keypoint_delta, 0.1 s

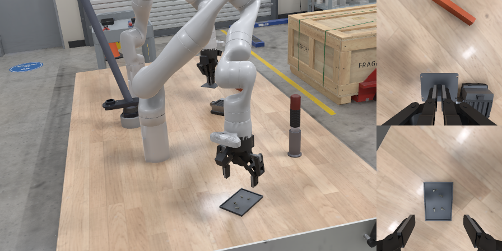R 91 671 1086, 0 100 0, -77 0 64, 85. L 46 647 1912, 0 100 -1, 84 0 -55, 7. Camera 753, -4 41 91, 100 9 0

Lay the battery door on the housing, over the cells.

R500500500 L512501450495500503503500499
